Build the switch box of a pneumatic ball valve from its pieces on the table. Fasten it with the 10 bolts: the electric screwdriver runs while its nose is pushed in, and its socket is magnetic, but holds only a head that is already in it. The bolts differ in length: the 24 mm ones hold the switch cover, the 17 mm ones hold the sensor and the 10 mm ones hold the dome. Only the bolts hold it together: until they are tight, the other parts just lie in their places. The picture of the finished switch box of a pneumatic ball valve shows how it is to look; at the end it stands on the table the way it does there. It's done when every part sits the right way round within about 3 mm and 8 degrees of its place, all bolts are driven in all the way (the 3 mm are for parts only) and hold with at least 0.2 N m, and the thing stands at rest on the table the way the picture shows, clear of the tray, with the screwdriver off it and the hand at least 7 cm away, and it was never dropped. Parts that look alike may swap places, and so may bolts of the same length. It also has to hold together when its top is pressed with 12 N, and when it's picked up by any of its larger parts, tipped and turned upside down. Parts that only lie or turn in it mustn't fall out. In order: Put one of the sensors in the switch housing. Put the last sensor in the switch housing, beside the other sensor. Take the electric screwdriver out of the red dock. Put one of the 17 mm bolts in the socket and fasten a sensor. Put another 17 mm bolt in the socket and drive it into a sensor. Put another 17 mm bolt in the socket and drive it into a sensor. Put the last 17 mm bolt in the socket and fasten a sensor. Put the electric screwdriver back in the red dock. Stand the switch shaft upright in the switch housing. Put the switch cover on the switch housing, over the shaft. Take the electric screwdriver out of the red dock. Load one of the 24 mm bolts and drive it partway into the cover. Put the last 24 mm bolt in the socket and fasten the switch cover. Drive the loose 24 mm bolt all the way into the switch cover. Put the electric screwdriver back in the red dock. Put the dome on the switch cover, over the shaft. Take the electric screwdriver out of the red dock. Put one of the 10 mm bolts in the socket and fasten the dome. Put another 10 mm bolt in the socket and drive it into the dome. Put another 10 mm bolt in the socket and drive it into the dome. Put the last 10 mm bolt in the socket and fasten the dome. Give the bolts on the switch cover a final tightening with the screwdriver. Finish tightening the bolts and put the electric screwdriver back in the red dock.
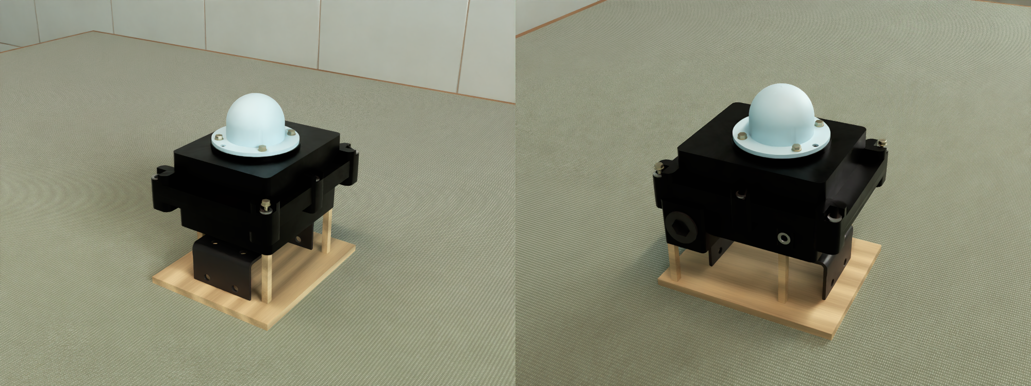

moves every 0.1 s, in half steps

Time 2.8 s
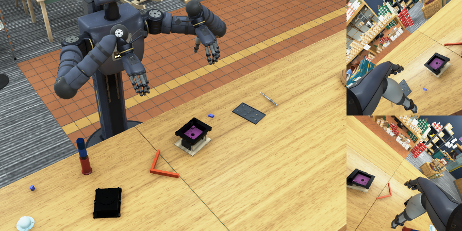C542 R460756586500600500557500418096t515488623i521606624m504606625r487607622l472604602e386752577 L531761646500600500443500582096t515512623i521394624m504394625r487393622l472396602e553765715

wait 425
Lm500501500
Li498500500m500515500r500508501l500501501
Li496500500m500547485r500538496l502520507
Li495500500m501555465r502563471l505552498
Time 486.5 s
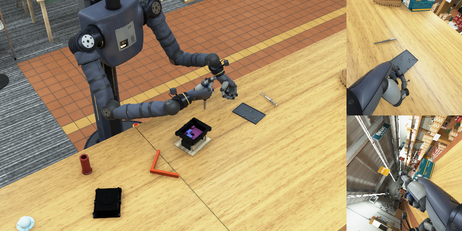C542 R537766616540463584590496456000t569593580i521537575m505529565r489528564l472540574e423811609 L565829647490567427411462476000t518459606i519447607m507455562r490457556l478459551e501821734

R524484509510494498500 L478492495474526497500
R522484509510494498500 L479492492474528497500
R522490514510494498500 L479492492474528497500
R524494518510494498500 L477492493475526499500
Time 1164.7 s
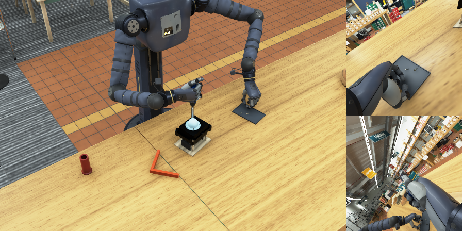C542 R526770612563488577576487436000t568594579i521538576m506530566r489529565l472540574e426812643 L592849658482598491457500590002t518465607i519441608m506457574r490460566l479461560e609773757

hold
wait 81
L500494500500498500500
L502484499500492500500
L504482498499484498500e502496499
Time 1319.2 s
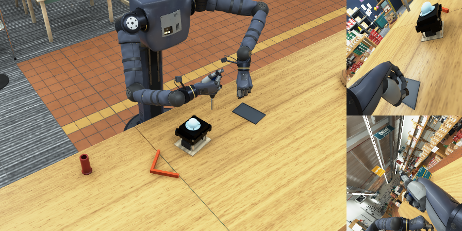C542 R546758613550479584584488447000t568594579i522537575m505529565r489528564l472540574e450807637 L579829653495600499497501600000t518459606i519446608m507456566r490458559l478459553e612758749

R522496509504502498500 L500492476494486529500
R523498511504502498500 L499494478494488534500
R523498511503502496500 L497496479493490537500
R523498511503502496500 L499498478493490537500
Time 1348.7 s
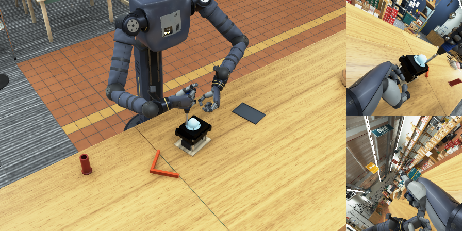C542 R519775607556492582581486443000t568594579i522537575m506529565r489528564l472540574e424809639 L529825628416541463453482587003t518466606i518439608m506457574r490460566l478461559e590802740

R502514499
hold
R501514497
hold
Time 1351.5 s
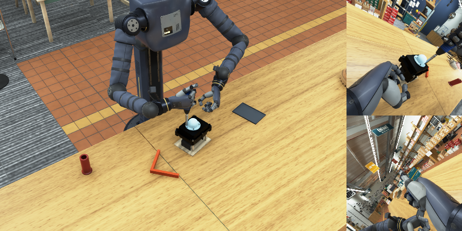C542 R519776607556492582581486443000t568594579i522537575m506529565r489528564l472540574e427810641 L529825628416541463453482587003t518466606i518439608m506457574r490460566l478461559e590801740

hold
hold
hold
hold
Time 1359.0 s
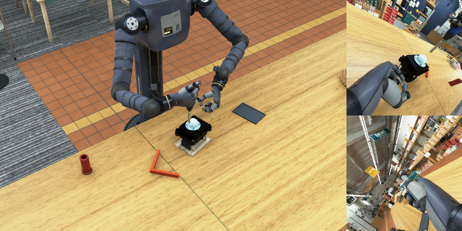C542 R522762592558486580580490441000t568594579i522537574m505529565r489528564l472540574e434802630 L529825627416541463453482586003t518466606i518439608m506457574r490460566l478461559e590801740

R525558435505502502500
R520564457503504501500
R510554480
R504534494501500502500
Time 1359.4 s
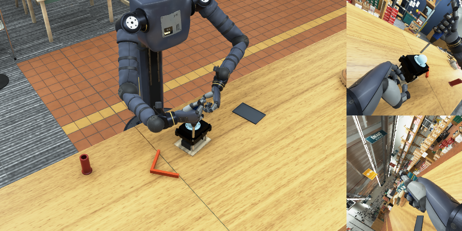C542 R526775581559484579579492439000t568594579i522537574m505529565r489528564l472540574e442799628 L529825627416541463453482586003t518466606i518439608m506457574r490460566l478461559e590801740

R501514502
hold
R498498501498502501500
hold
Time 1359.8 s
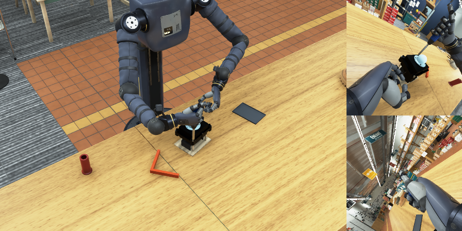C542 R526777581559483579579493439000t568594579i522537574m505529565r489528564l472540574e443800628 L529825627416541463453482586003t518466606i518439608m506457574r490460566l478461559e590801740

hold
R501498502
hold
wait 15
R499502503
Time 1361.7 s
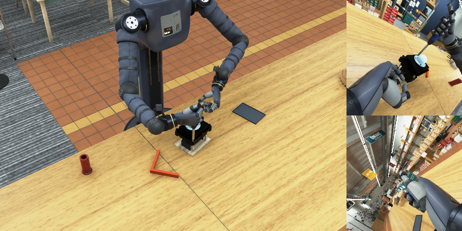C542 R526777581559483579579493439000t568594579i522537574m505529565r489528564l472540574e442800628 L529825627416541463453482586003t518466606i518439608m506457574r490460566l478461559e590801740

R499506503
R501508502
R501506502
hold
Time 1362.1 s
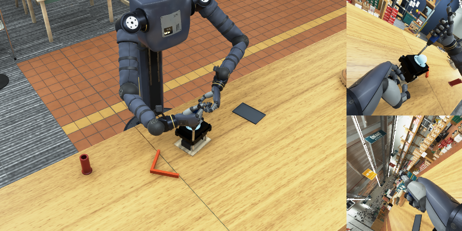C542 R526778582559483579579493439000t568594579i522537574m505529565r489528564l472540574e443800629 L529825627416541463453482586003t518466606i518439608m506457574r490460566l478461559e590801740

hold
hold
hold
hold
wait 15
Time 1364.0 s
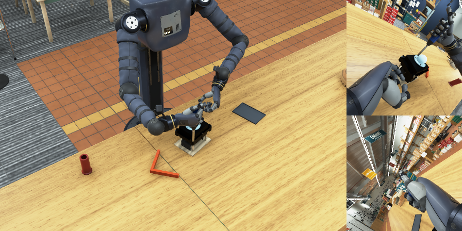C542 R526779582559484579579493439000t568594579i522537574m505529565r489528564l472540574e443800629 L529825627416541463453482586003t518466606i518439608m506457574r490460566l478461559e590801740

R500502500
R501510502
R501516502
R501518502
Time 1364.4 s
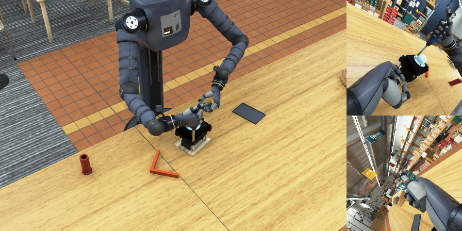C542 R526780582559485579579492439000t568594579i522537574m506529565r489528564l472540574e443801629 L529825628416541463453482587003t518466606i518439608m506457574r490460566l478461559e590801740

R503518501
R503518501
hold
R503518501
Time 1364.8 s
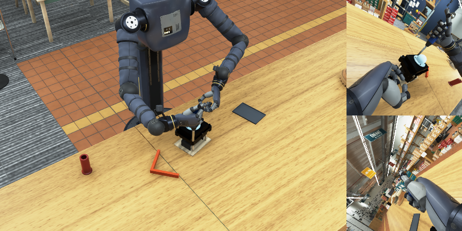C542 R527780583559486579579492439000t568594579i522536574m506529564r489527564l472540574e443801629 L529825628416541463453482587003t518466606i518439608m506457574r490460566l478461559e590801740

Ri500500495
Rr500502495l500500497
hold
hold
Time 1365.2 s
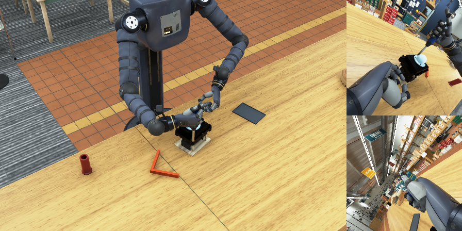C542 R527780583559486579579492439000t568594579i522536574m506529564r489527564l472540574e443801629 L529825628416541463453482587003t518466606i518439608m506457574r490460566l478461559e590801740

hold
Re519514511
R502514499505498497500
R498514501505490497500
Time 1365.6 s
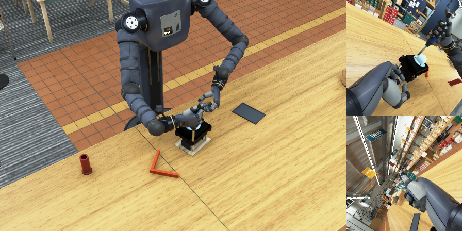C542 R526780583558486580580492440000t569593579i522537574m506529565r489527564l472540574e445802630 L529825628416541463453482587003t518466606i518439608m506457574r490460566l478461559e590801740

R494514501505482497500
R494514501505482497500
R496514502506488499500
R500514500504494500500
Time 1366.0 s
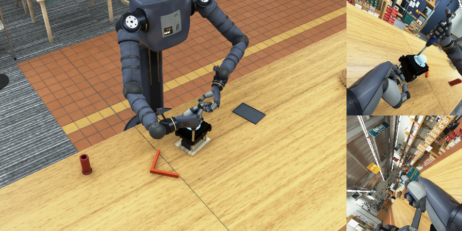C542 R525780583550485585585492449000t569593579i522536574m506529565r489527564l472540574e448798626 L529825628416541463453482587003t518466606i518439608m506457574r490460566l478461559e590801740

hold
R501510497
R498506496
R498488496
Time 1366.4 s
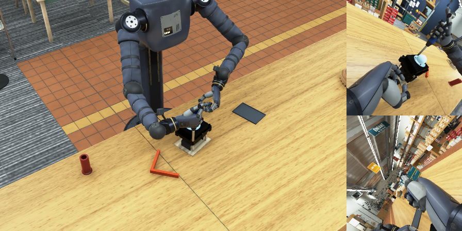C542 R525780583549485586586492449000t569594579i522536574m506529565r489527564l472540574e448797626 L529825628416541463453482586003t518466606i518439608m506457574r490460566l478461559e590801740

R496472497
R497472499
R498474501
R499486503
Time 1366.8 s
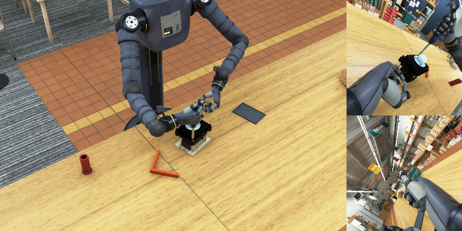C542 R524775583549483585586493449000t568594579i522536574m505529564r489527564l472540574e448797626 L529825627416541463453482587003t518466606i518439608m506457574r490460566l478461559e590801740

hold
hold
hold
hold
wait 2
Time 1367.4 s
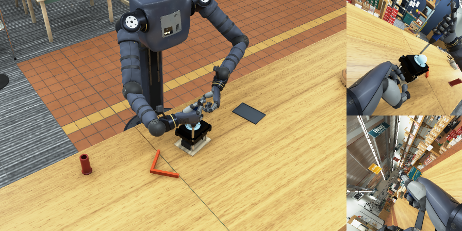C542 R524775583549483585586493449000t568594579i522536574m505529564r489527564l472540574e447797626 L529825627416541463453482586003t518466606i518439608m506457574r490460566l478461559e590801740

hold
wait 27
R502498499498506501500
R503498496498512501500
R505498496498514501500
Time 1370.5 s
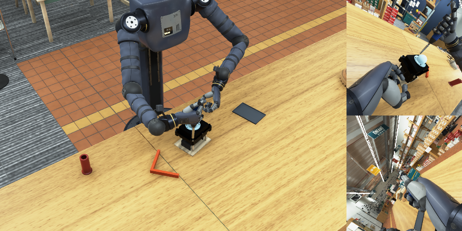C542 R525775582553483583583493445000t568594579i522536574m505529564r489527564l472540574e446798627 L529825627416541463453482586003t518466606i518439608m506457574r490460566l478461559e590801740

R505500497500514500500
R504510500501510502500
R503516501
R501510502
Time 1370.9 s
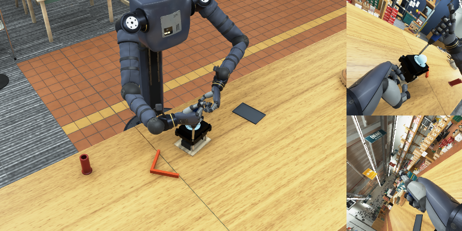C542 R526777582559483579579493440000t568594579i522536574m505529564r489527564l472540574e445801629 L529825627416541463453482586003t518466606i518439608m506457574r490460566l478461559e590801740

hold
hold
hold
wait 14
R498502501
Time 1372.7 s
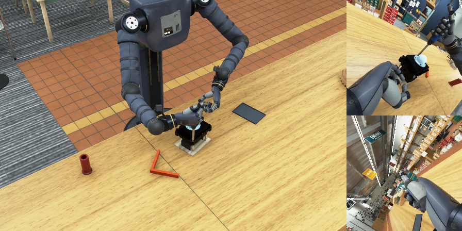C542 R526777582559483579579493440000t568594579i522536574m505529564r489527564l472540574e445801629 L529825627416541463453482586003t518466606i518439608m506457574r490460566l478461559e590801740

R498506501
hold
R500500500
hold
hold
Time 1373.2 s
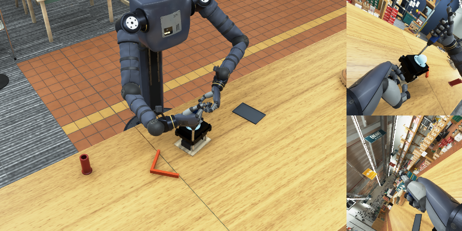C542 R526778581559483579579493440000t568594579i522536574m505529564r489527564l472540574e445801629 L529825627416541463453482586003t518466606i518439608m506457574r490460566l478461559e590801740

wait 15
R501500502
R501508502
R502516504
R502522504
